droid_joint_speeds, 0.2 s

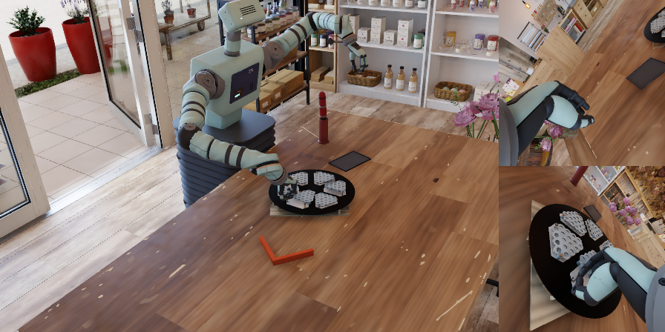R joints 56 70 -52 77 135 -73 -49, 544 -330 40, 0 -3 -100, 25 97 -3, 0, tips 15 31 90, 16 45 93, 5 37 55. L joints 58 105 -28 121 114 -76 55, 469 332 296, 0 0 -100, -98 18 0, 10, tips 13 -27 105, 18 -51 105, 3 -50 105. Torso joints 187. Base. Camera 1396 -1573 1007, -55 68 -48, 80 60 -7

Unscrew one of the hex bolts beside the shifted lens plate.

[0.00, 0.00, 0.00, 0.00, 0.00, 0.00, 0.00, 1.00, 0.000, 0.000, 0.000, 0.000, -0.002, -0.005, 0.000, 0.000, 0.000, 0.00, 0.00, 0.00, 0.00, 0.00, 0.00, 0.00, 0.87, 0.000, 0.000, 0.000, 0.000, 0.000, 0.000, 0.000, 0.000, 0.000, 0.000, 0.000, 0.000, 0.00]
